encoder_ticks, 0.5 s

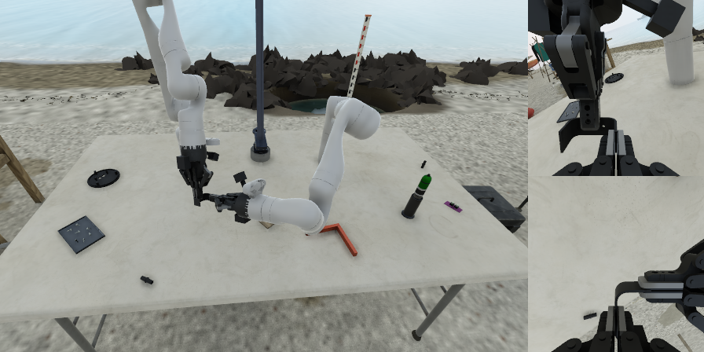R joints -4 12 -25 124 31 25 97, 473 -237 200, 42 1 -91, 56 79 26, 2. L joints 15 72 -24 53 -51 80 -41, 488 -180 181, -56 -79 -26, -72 62 -32, 1. Camera 1085 -98 741, -78 9 -62, 9 100 2
1999,2181,1760,3454,2398,2335,3152,2,2217,2865,1771,2656,1469,2962,1581,1

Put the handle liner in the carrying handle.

2005,2181,1763,3453,2405,2338,3145,17,2217,2866,1771,2656,1470,2962,1581,0
